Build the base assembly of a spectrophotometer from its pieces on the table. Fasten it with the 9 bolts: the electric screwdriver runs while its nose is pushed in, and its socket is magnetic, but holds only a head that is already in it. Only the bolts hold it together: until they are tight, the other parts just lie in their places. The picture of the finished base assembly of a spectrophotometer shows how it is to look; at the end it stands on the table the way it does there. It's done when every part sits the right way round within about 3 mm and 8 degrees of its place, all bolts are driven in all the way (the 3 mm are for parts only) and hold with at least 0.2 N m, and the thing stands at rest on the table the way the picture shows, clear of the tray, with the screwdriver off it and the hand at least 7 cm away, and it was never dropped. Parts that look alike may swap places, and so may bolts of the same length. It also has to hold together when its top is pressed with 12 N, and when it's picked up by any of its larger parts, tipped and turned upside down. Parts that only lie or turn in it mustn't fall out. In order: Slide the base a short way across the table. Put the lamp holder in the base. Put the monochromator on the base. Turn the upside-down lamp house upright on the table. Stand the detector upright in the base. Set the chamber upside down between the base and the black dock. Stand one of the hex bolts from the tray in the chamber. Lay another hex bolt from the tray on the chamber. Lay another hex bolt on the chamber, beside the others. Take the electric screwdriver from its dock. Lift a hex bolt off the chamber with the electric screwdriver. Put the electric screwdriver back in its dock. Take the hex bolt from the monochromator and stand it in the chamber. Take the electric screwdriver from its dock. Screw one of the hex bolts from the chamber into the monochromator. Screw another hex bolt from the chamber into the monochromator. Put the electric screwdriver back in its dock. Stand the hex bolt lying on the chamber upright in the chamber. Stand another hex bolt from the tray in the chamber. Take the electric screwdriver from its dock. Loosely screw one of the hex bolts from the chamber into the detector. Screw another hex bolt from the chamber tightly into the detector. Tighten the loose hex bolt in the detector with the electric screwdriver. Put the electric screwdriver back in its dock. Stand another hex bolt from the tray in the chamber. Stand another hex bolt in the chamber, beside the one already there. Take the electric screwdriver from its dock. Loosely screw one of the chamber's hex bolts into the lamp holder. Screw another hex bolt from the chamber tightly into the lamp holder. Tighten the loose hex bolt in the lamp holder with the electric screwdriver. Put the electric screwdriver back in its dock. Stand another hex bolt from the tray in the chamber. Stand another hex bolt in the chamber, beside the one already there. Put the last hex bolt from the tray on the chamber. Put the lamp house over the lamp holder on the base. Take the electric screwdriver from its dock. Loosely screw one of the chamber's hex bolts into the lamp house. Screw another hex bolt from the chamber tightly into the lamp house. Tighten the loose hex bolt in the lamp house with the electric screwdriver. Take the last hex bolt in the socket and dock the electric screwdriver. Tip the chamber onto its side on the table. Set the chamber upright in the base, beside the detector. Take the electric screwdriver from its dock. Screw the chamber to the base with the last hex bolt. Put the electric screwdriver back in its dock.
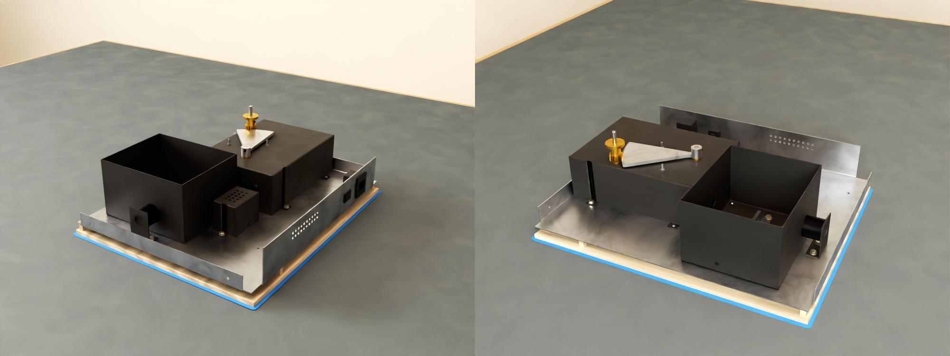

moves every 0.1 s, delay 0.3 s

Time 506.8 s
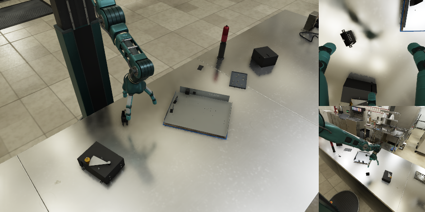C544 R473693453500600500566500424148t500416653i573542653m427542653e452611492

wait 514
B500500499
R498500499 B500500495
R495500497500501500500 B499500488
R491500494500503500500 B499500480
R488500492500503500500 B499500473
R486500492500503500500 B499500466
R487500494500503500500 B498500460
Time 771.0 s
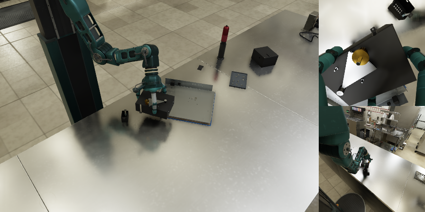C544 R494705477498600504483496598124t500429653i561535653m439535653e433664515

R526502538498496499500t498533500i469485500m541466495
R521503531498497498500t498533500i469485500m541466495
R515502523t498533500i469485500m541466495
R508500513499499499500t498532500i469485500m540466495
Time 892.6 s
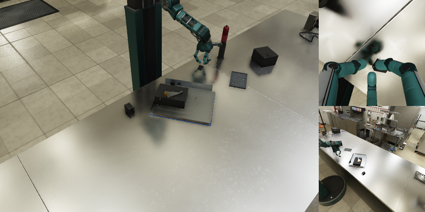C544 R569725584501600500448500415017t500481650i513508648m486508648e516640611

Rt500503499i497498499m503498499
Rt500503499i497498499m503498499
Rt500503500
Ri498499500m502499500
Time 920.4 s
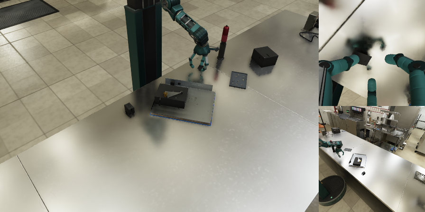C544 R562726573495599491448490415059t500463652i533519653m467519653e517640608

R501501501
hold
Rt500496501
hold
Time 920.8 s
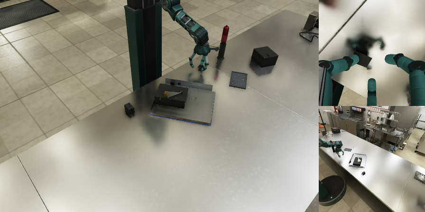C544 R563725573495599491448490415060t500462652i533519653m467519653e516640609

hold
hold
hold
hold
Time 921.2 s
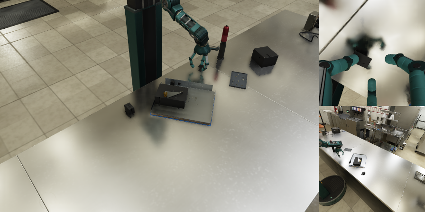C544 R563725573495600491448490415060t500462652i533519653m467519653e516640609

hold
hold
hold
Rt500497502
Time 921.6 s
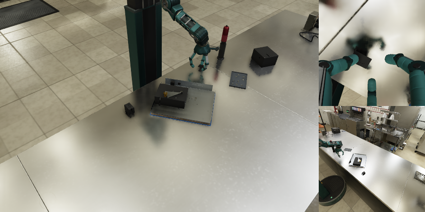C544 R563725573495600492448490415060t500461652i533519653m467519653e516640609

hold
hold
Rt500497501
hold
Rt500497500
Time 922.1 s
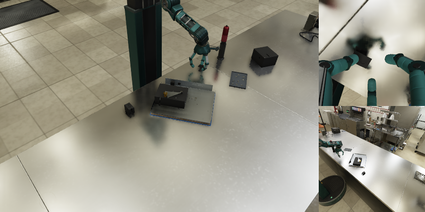C544 R563725573495600492448490415060t500462653i533519653m467519653e516640609

hold
R500502500
hold
hold
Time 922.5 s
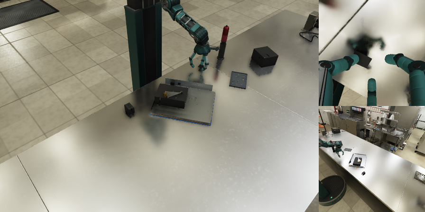C544 R563725573495600492448490415060t500462653i533519653m467519653e516640609

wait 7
Rt500496500
hold
hold
hold
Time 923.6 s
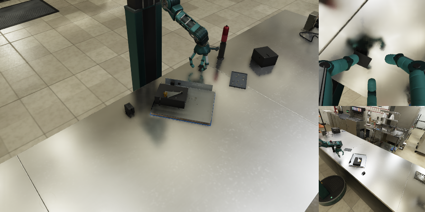C544 R563725573495600491448490415060t500462653i533519653m467519653e516640609

Rt500499501
hold
Rt500500501
hold
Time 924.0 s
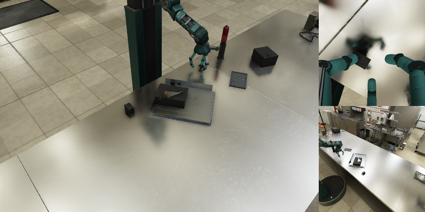C544 R563725574495600491448490415061t500460652i533519653m467519653e516640609

hold
hold
hold
hold
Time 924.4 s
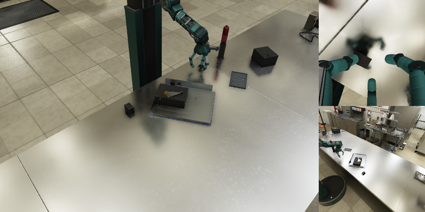C544 R563725573495600491448490415060t500462652i533519653m467519653e516640609

R501501501
hold
R501502502
R501502502
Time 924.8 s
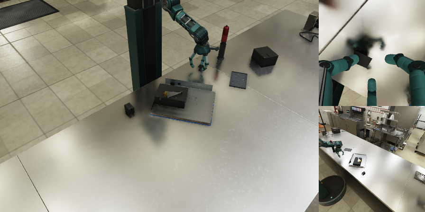C544 R563725573495600491448490415060t500462652i533519653m467519653e516640609

R501502502
R501502502
R501502502
R501502502
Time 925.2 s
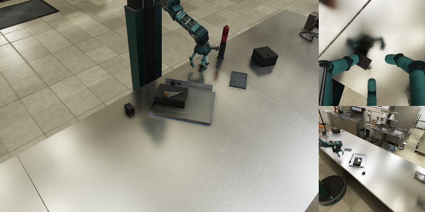C544 R563725574495600491448490415060t500462653i533519653m467519653e516640609

R501502502
R501501502
R501501502
R501501502t500500499
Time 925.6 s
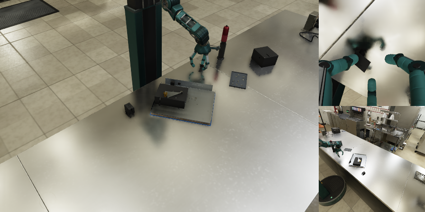C544 R564726575495599491448490415061t500460653i533519653m467519653e516640609

R502501502t500501500
R502501502t500501500
R502501503t500501500
R501502503
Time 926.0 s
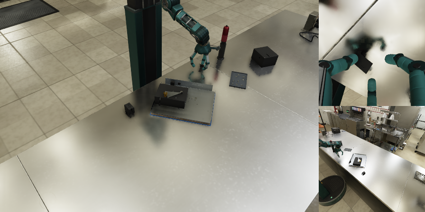C544 R564726576495599491448490415061t500460653i533519653m467519653e516640610

R501502503
R501502502
R501502502
R501502502
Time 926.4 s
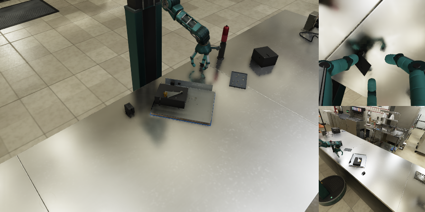C544 R565727577495599491448490415060t500461653i533519653m467519653e516640610

R501502502t500501500
R501502502
hold
hold
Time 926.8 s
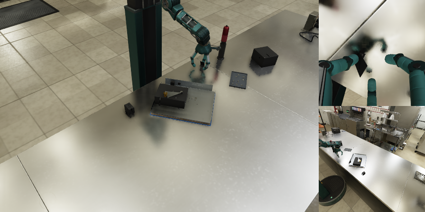C544 R565728578495599491448490415060t500461653i533519653m467519653e517640610

hold
hold
hold
hold
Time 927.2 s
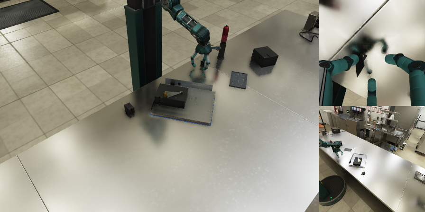C544 R566728579495599491448490415060t500462653i533519653m467519653e517640610

hold
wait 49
R501500501
R502501502t500502500i498499500m502499500
R502501503501499499500t500505500i495497500m505497500
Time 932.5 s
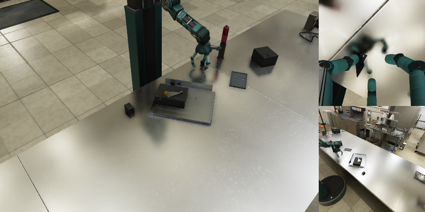C544 R566728579495599491448490415060t500462653i533519653m467519653e517640610

R503501505t500507500i493496500m507496500
R503501506502500499500t500504500i497498500m506496500
R503501506502500499500t500504499i495497498m505497498
R503501505502500499500t500508498i490494497m509495497
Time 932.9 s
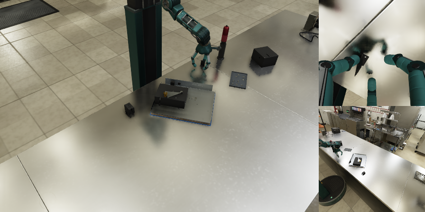C544 R567728580496600492449491414051t500466653i529517653m470517653e517640610

R503500506502500499500i491495497
R503497505503500498500t500507498i491495497m508495497
R502493504503500498500t500504499i496498499m504497499
R502491503503500498500t500505499i495497499m505497499
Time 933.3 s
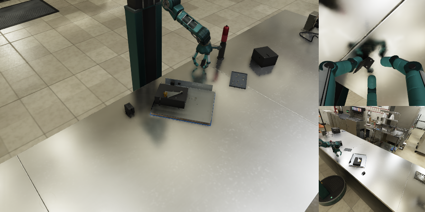C544 R568729583497600495449494414032t500474651i521512650m479512650e517640610

R502491504503500499500t500504499i496498499m504497499
R501494502502500499500t500504499i495497499m504497499
Rt500504499i496498499m504498499
Rt500503500
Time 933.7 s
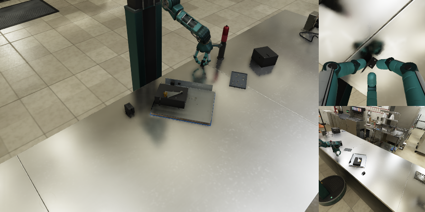C544 R569725584500600499449499414020t500480650i515509649m485509649e516640611

Rt500501501i500500501m500500501
Rt500502500i498499500m502499500
Rt500503500i497498500m503498500
Ri496498499m504498499
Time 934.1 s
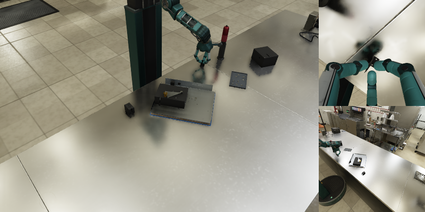C544 R569725585500600500449500414012t500483649i512507648m488507648e516640611

Rt500503499i497498499m503498499
Rt500503499i497498499m503498499
hold
Rt500502500
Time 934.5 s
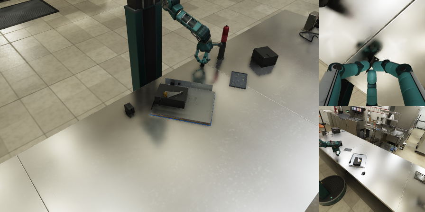C544 R569725585500600500449500414006t500486649i508505648m491505648e516640611

Rt500502500
Ri498499500m502499500
Rt500503499i497498499m503498499
hold
R500500500t500503499
Ri497498499m503498499
hold
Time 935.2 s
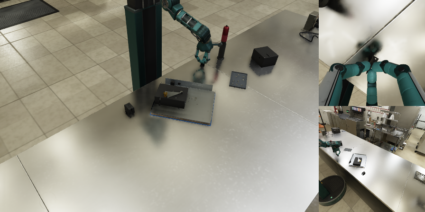C544 R569725585500600500449500414002t500488650i507504649m493504649e516640611

Rt500504499
Ri496498498m504498498
hold
Ri495498498m505498498
hold
Rt500504498
Rt500505498
hold
Ri495497497
Rm505497497
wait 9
Rm505498497
hold
hold
Rm505498498
Rm505498498
Rm505498498
Rm505498497
Rt500505498m505498497
Ri494498497m505498497
Ri494498497m505498497
Ri494498498m505498498
Ri494498498m506498498
Rm506498498
Rt500506498i494498497m506498497
Ri494497497m506498497
Ri493497496m506498496
Ri493497496m507498496
Rt500506497i493497496m507498496
R500500500i493497497m507498497
R500496500i493497497m507498497
R500491500i493497497m507498497
R500484500i493497496m507498496
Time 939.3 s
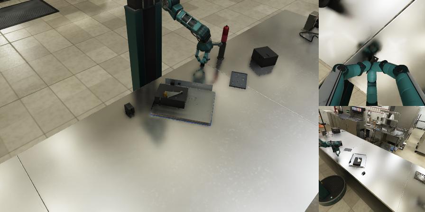C544 R569724585500600500449500414001t500489651i506504649m493504649e516640611

R500477498500501500500i493497496m507498496
R501474485500506500500i493497496m507498496
R501474470500511500500i493498496m507498497
R501474460501514500500i493498496m507498497
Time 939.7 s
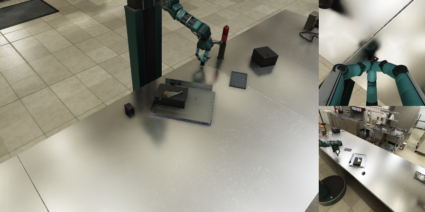C544 R569719584500600500449500414001t500489651i506504650m493504650e514640612

R501474457501515500500i493498496m507498496
R502474457500515499500i493498496m507498496
R501475458500515499500i493498496m507498496
R500474458500515500500i493498496m507498496
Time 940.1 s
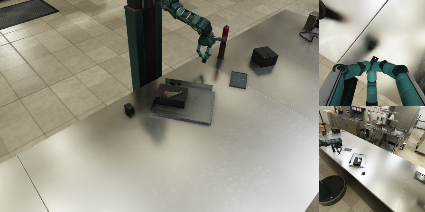C544 R569708571501600500435501424001t500489651i506504650m493504650e517640607

R500474458500515500500i493498496m507498496
R501474457500515500500i493498496m507498496
R501475457500515500500i493498496m507498497
R501474457500516500500i493498496m507498497
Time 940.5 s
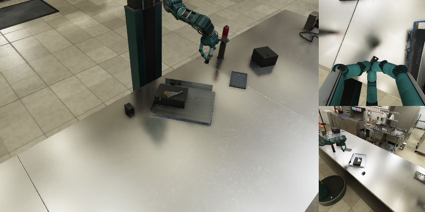C544 R569697553502600500420502440001t500489651i506504650m493504650e520637597

R500474457500516500500i493498496m507498497
R500473457499515499500t500507497i493497496m507498496
R500474459499515499500i493497496m507498496
R500474459500515500500i493497496m507498496
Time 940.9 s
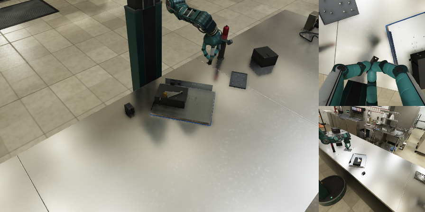C544 R569685534503600501408503461001t500489651i507504650m493504650e523633585

R501474458500515500500i492497496m507498496
R501474457500515499500i492497496m507498496
R501474458500515499500i492498496m507498496
R500474458500515500500i492498496m507498496
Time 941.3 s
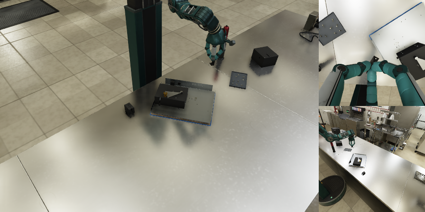C544 R569674516503600500402503482001t500489651i507504650m493504650e526625572

R501474459499515500500i492498496m507498496
R500475460499515499500i492498496m507498497
R500476463499513499500i492498496m507498497
R501481471500510499500i492498496m507498497
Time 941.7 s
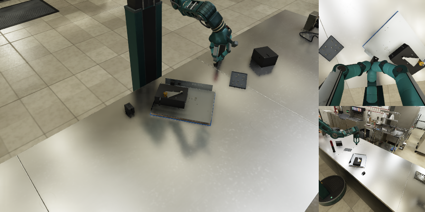C544 R568663498504600500400504505001t500489651i506504650m493504650e528614559

R501487480500507500500i492498496m507498496
R500494490499504500500i492498496m507498496
R500498497i492498496m507498496
R500500500i492498496m507498496
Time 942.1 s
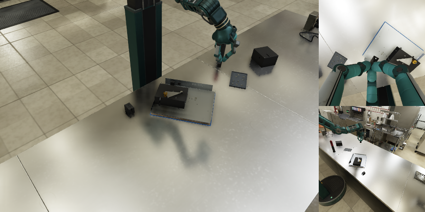C544 R568654484505600500403505523001t500489651i506504650m493504650e529603550

Ri492498496m507498496
Ri492498496m507498496
R500501500i492498496m507498496
R500504500i492498496m507498496
